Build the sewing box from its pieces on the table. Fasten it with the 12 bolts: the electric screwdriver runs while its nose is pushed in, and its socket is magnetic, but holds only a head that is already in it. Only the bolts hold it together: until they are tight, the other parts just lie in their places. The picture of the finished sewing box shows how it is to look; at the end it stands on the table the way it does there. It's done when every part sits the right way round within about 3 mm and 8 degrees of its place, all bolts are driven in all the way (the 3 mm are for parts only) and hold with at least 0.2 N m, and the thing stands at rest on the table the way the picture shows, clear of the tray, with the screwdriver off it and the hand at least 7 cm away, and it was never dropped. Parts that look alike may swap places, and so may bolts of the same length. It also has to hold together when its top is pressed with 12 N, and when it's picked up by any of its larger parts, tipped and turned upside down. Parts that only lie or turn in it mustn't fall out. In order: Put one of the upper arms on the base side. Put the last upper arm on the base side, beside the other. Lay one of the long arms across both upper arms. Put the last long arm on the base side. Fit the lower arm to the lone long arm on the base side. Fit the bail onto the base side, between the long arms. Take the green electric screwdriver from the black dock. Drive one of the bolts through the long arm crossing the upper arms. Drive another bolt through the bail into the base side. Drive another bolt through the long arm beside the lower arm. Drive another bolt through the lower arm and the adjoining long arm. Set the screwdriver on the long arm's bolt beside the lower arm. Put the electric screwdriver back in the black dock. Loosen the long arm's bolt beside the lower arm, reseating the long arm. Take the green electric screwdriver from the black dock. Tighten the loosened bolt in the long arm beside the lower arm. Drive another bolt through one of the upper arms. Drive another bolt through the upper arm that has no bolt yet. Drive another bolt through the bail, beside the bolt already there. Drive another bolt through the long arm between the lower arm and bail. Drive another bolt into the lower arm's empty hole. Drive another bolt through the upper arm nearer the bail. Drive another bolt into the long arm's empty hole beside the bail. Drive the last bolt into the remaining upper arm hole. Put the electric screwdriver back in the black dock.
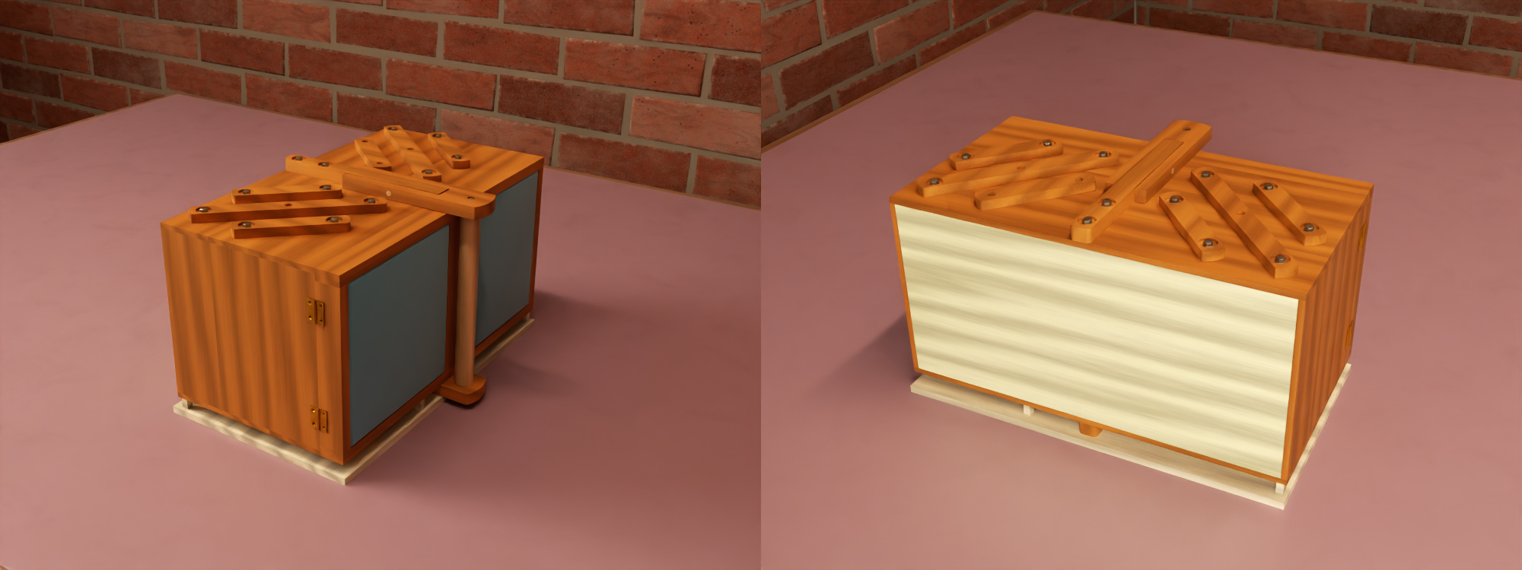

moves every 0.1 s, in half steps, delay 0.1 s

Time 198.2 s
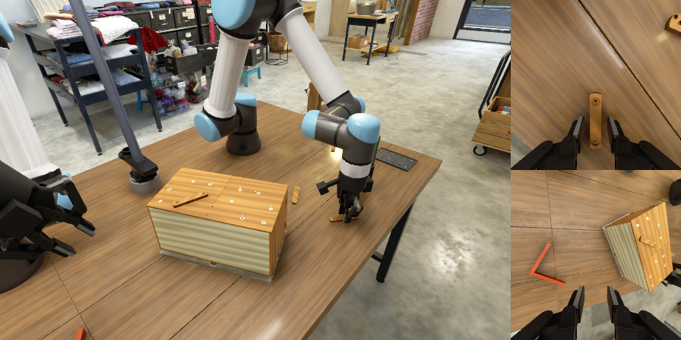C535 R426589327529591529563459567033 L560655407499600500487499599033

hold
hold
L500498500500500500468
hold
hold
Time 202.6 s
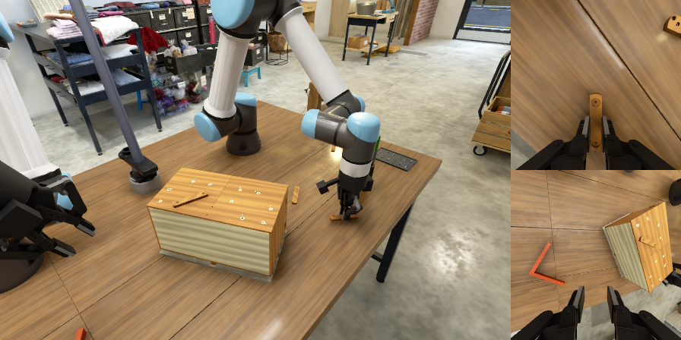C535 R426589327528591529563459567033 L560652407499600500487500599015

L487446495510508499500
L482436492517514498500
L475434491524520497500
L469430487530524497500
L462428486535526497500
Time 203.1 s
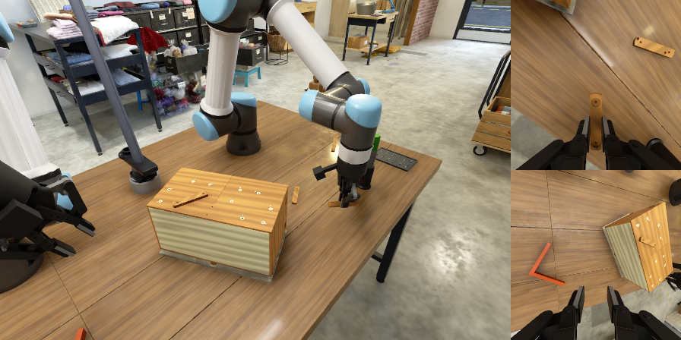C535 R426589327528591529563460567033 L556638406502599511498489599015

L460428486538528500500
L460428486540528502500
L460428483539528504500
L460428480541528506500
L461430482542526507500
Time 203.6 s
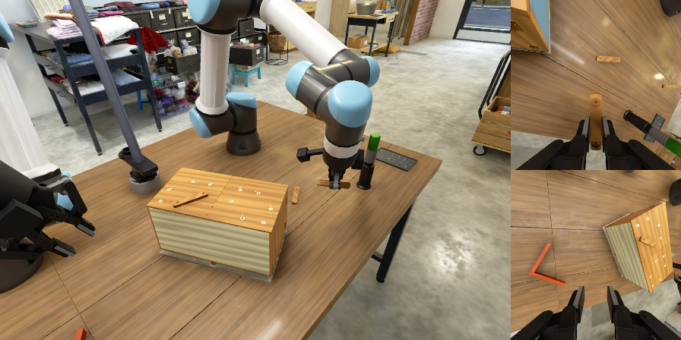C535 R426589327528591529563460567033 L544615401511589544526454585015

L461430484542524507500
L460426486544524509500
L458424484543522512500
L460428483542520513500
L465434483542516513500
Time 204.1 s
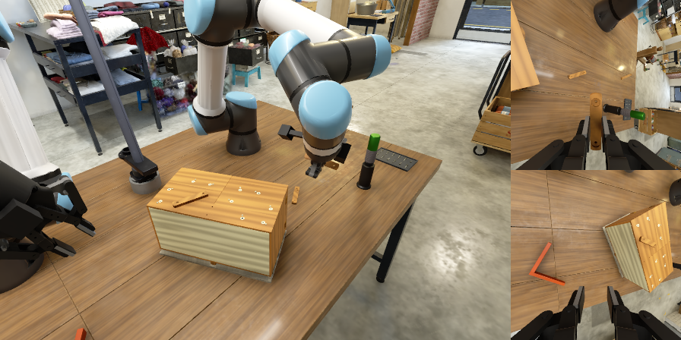C535 R426589327528592529563460567033 L534597398518571568545433558015

L471446486536512510500
L476460492529510508500
L485474495520506506500
L492486497513502505500
L496496498507502502500
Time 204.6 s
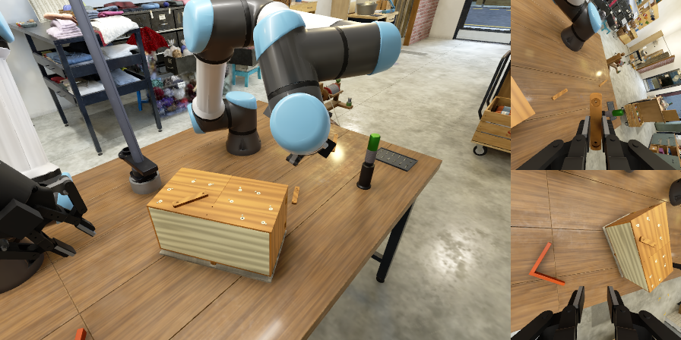C535 R426589327528591529563460567033 L527583395522552583557425533015

L500500500
hold
hold
hold
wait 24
L496500498497500500500
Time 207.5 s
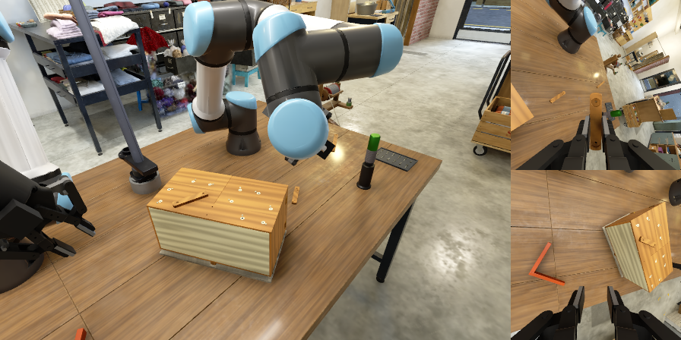C535 R426589327528591529563459567033 L527583394522550584558424530015

L492504497494502503500
L483510491488504505500
L472516488481506509500
L458522481471510513500
L444528475463512516500
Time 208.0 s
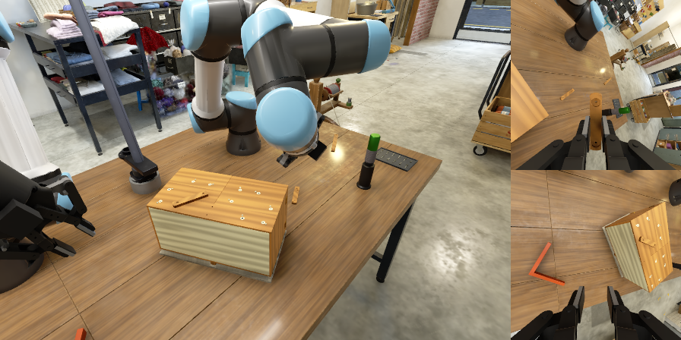C535 R426589327529591529563459567033 L520586392522562575564433537015

L437530471458514520500
L438530468457514521500
L433532466454514521500
L432530468454514521500
L435530468454514521500
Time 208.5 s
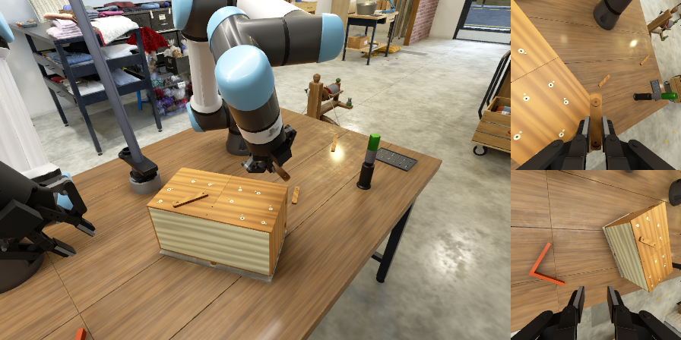C535 R426589327529591529563459567033 L504594384517586547578459547015

L436530466454514521500
L439530467455514520500
L443530471460512518500
L454532477468510516500
L467532485475508512500
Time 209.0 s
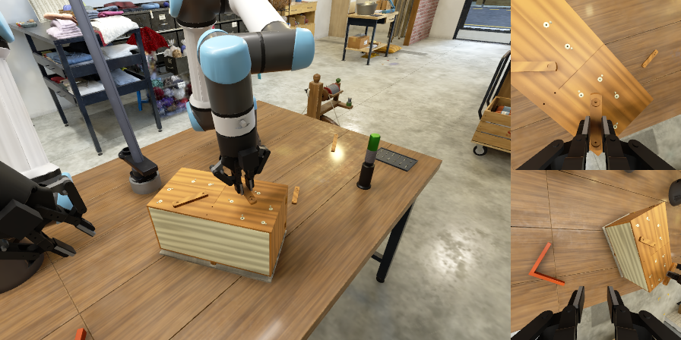C535 R426589327529591529563459567033 L487604375503600508589493546015

L478532491483504508500
L489528497
L496522498497500503500
L497516500
L500508500
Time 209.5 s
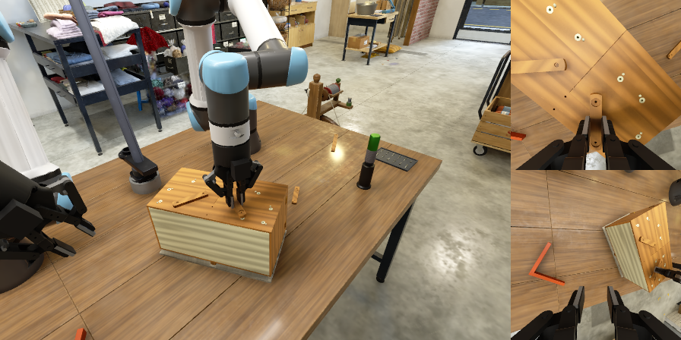C535 R426589327529591529563459567033 L484611374499600501590501544015

hold
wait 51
L500502500
L501504499
L501506499
L501506499
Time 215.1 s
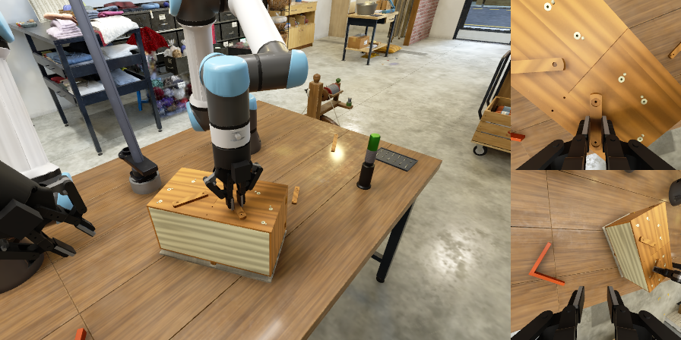C535 R426589327528591529563459567033 L484611374499600501590501544015

L501506499
L501506499
L500506500
hold
hold
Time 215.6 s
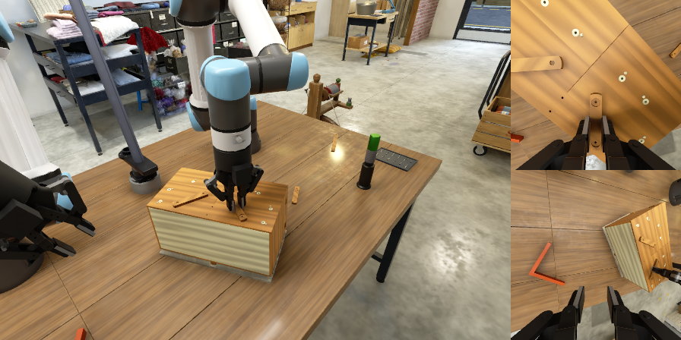C535 R426589327528591529563459567033 L484613373499600501590501544015

hold
hold
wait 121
L501504501500500500514
L501502501500500500509
hold
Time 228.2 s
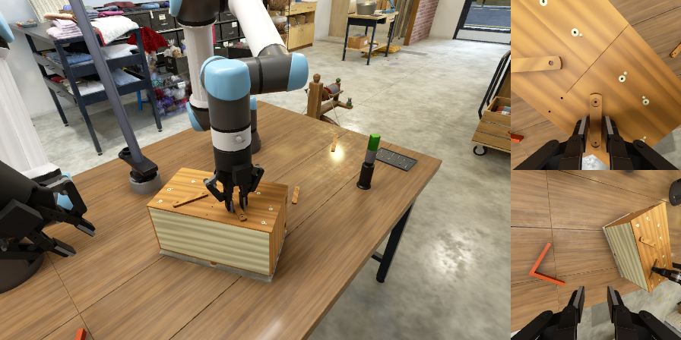C535 R426589327528591529563459567033 L485613373499600500590501544030

hold
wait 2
L500498500
L500494500
L500488500
L501478501
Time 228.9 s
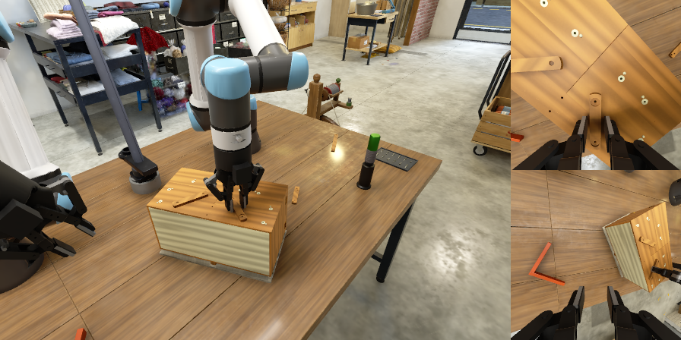C535 R426589327528591529563459567033 L485612374499600500590501544024

L505470509500502500500
L513466518500506500500
L524470532500510500500
L533476551500514500500
L543486564500518500500
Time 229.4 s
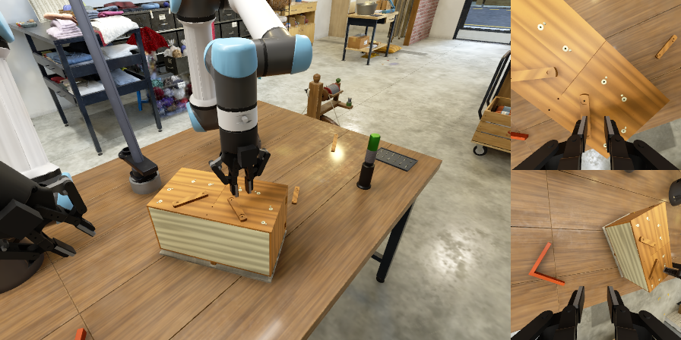C535 R426589327529591529563459567033 L490604381499600500593501537024

L552496574501520499500
L558504577501522499506
L558512574501524499500
L552526571503524500500
L547538568503524500500
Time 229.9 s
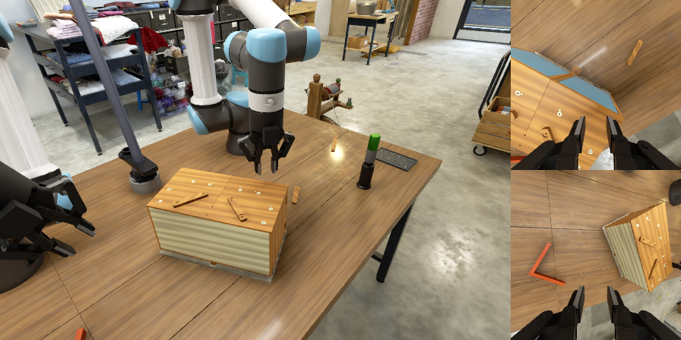C535 R426589327529591529563459566033 L505606401499600500599501517030

L544548563501524499500
L544560560501522499500
L543566558501522499500
L540568558500524497500
L539568554499524499500
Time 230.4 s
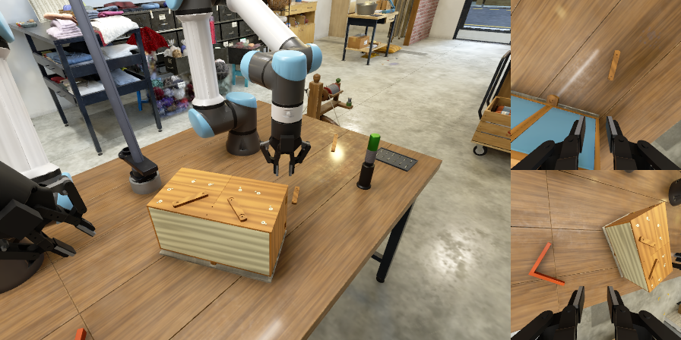C535 R426589327529591529563459567033 L515620416499600500600501497030

L540570553500522500500
L536570548501518499500
L527568541500516497500
L519560529500512497500
L511550517
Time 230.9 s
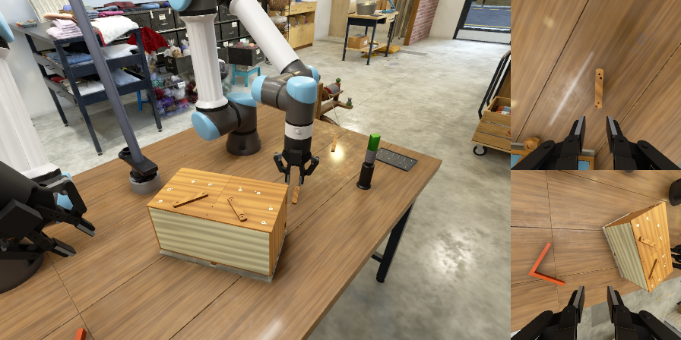C535 R426589327529591529563459567033 L524639429498600500598502478030

L505538509501502499500
L503524503
L500514500
hold
hold
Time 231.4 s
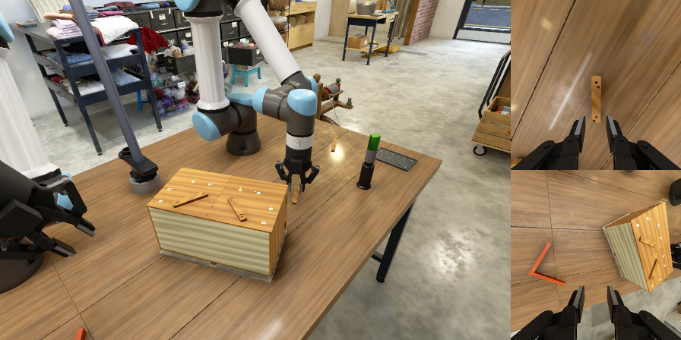C535 R426589327529591529563459567033 L526646430499600500597501477030

L500500500
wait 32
L500502500
L500508500
L500514500
L503524500
L503528500
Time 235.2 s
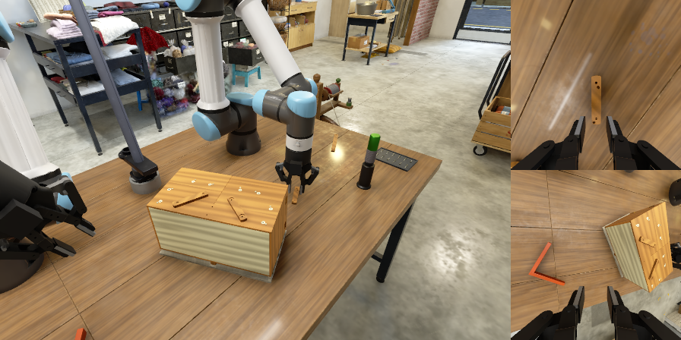C535 R426589327529591529563459567033 L526649430499600500597501477030

L500526500
L500522500
L501516501
L501510501
hold
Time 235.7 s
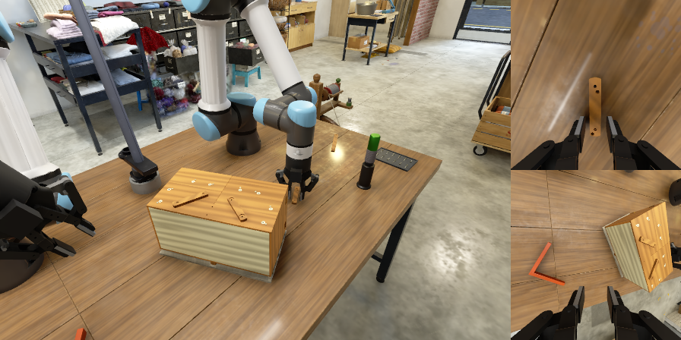C535 R426589327528591529563459567033 L526655430499600501597501477030

hold
L500498500500500500470
hold
L500500500
hold
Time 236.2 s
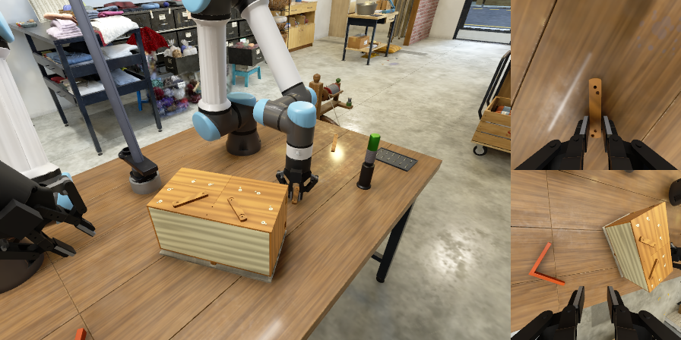C535 R426589327529591529563459567033 L526655430499600500597501477015

hold
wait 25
R507500505504500504500 L500498500
R517500509507500507500 L500492500
R532500517515500513500 L500480500
R549500523522502521500 L499468499497498500500
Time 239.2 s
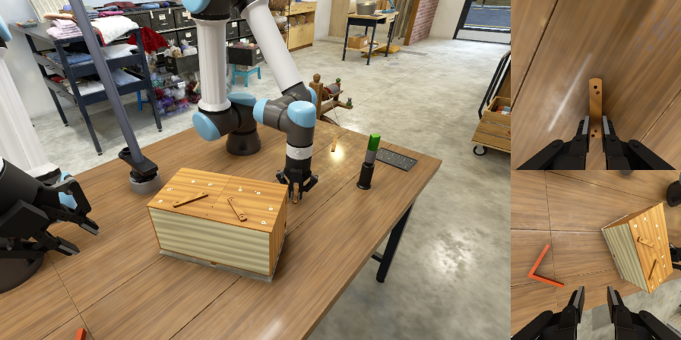C535 R429589329525591532564459565033 L526654430499600501597501477015

R564502534530502527500 L495454491493498498500
R575502543536502533500 L491440484486496497500
R585502547538504535500 L485428475476492495500
R589502549540504537500 L481422468468488495500
R590502547542502537500 L478420458458486493500
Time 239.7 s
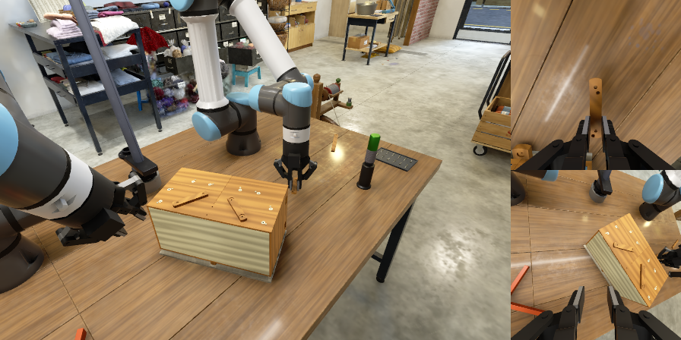C535 R448589339501581558578463551033 L523638426504599486598494482015

R593502547545504537500 L474418451451486491500
R592500546542504537500 L472416449448486491500
R593498545542504537500 L471414448446486495500
R595498543544504538500 L471412445445486496500
R595500543544504538500 L472408444445488496500
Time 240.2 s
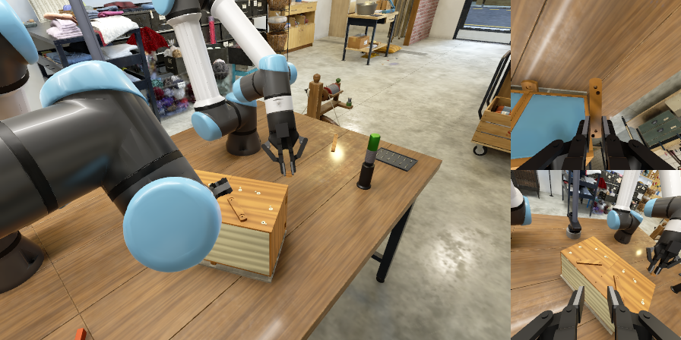C535 R473589352479551584590476537033 L516614413515582445599483502015

R592500543544504536500 L472410447443490498500
R588500542544504536500 L472412447443490498500
R575498537538504533500 L468418445442490499500
R560498529532504525500 L465424442442492499500
R543500520523502519500 L461438438442496499500
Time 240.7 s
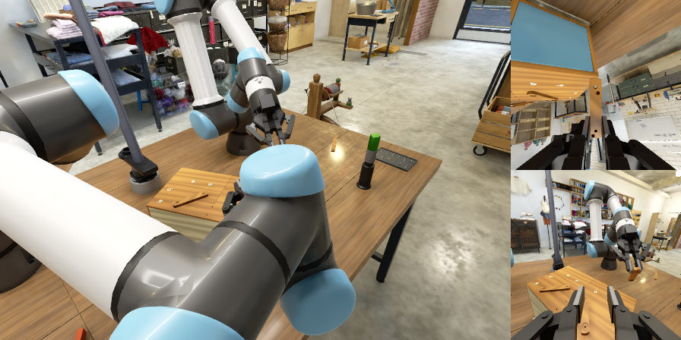C535 R494588362471515595595494530033 L509593400524550417597486520015

R526502514517502512500 L459456438443498501500
R513500505511502506500 L461474440449498501500
L465490445458498498500
R500500500 L476498459469500499500
L485502473480500499500
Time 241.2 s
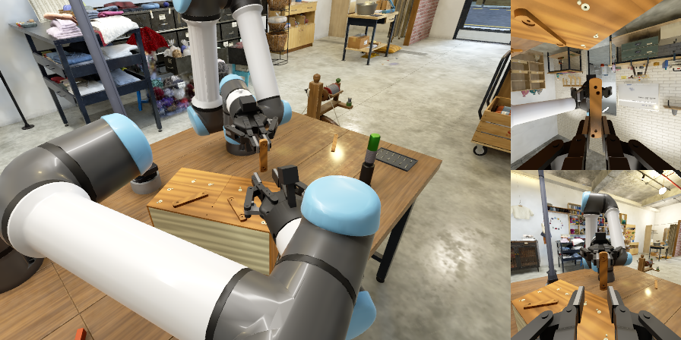C535 R501588365472501596596500528033 L498581384528509404596497528015

L494504484
L497502494497500500500
hold
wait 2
R500500500
hold
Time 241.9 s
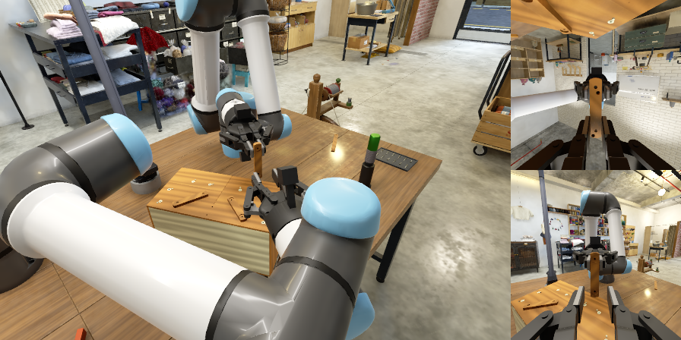C535 R501588365472500596596500528033 L496581380528501404596500528015

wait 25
R498500504
R497500508
R494500517
R492500524
R490498528
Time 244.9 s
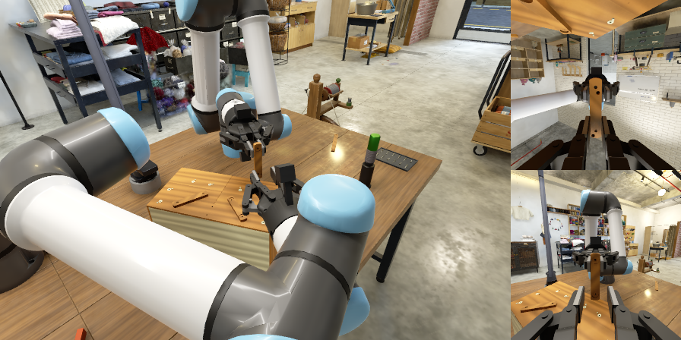C535 R500588368472500596596500528033 L496581380528501404596500528015

R492498527
R493498522499500501500
R495498515
R495500510
R497500508
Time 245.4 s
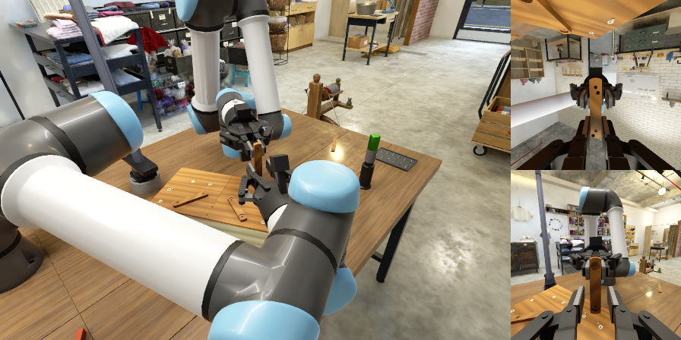C535 R498588374472500596596500528033 L496581380528501404596500528015

hold
hold
R500500500500500500468
hold
hold
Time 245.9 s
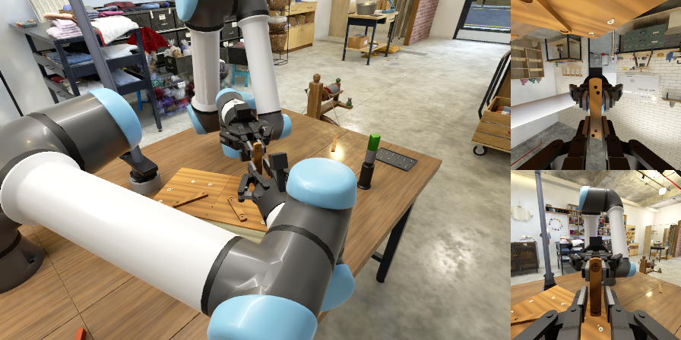C535 R498588375472500596596500528015 L496581380528501404596500528015

hold
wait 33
L500500500500500500514
L500500500500500500509
hold
hold
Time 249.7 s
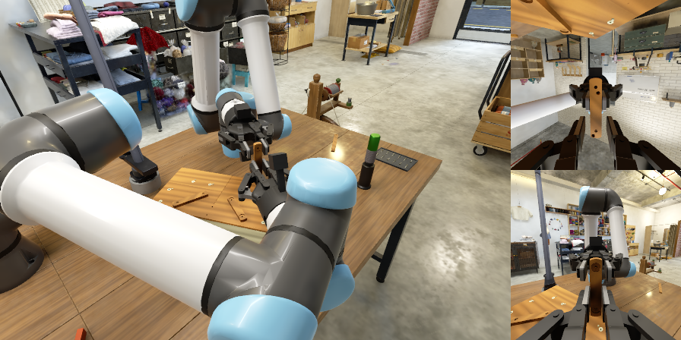C535 R498588375472500596596500528015 L496581380528501404596500528022

L500500500500502500508
hold
hold
hold
hold
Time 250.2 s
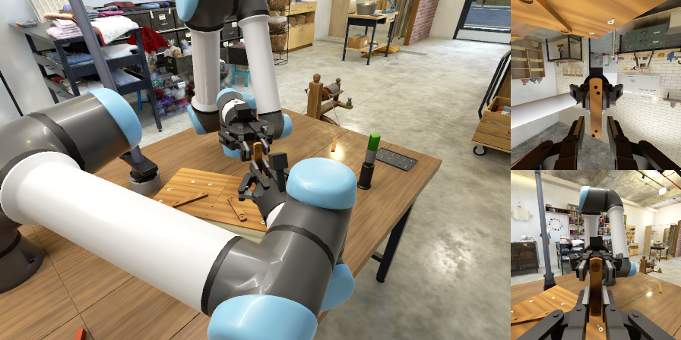C535 R498588375472500596596500528015 L496581380527501404596500527032

L498500504
L498500513
L498500524
R500502500499500499500 L500500535501498501500
R500502500494500497500 L508500544503494506500
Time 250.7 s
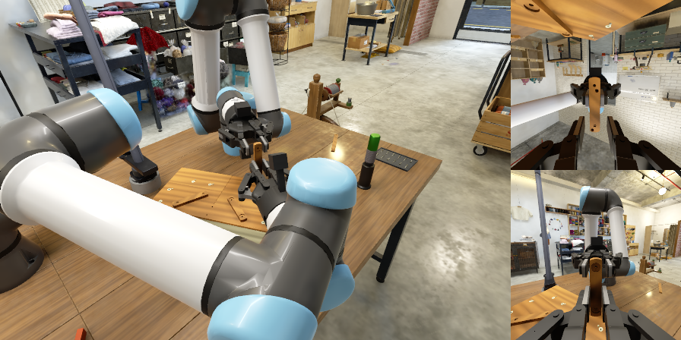C535 R498588375472500596596500528015 L496581384528501404596500528032

R500504503487500495500 L522502548507490510500
R500508503478498491500 L539504548509484513500
R501512504468496486500 L559504546511480517500
R503516506458496484500 L576506541513476523500
R504518507454498483500 L586504537516472526500
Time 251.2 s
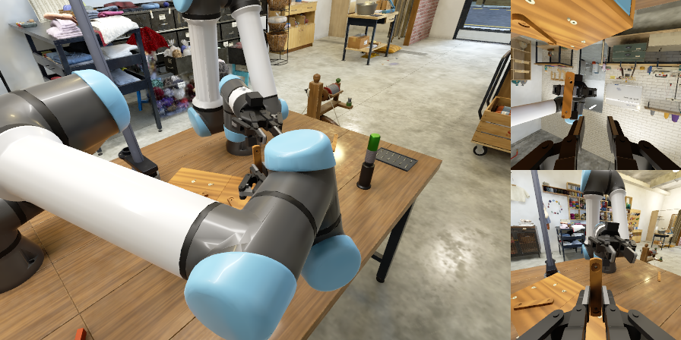C535 R498591376470520593595498531015 L507582397539511409591509540032

R505518506451498480500 L591504536516470526500
R503518506448496480500 L590504539515468527500
R503518506447496478500 L588506542513466529500
R504518504447498478500 L583508546513466529500
R503516506448498480500 L576514555510466529500
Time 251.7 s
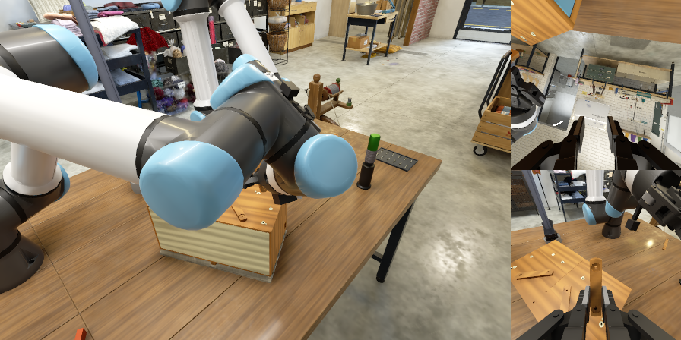C535 R499597377475567570593497536015 L533584409558537427569525568032

R503516506448496480500 L564522566510466529500
R503516506450496478500 L552532574510464529500
R503516506450496478500 L545536581507464529500
R504516504450496478500 L535536585507464529500
R504518504450496478500 L531538586507464529500
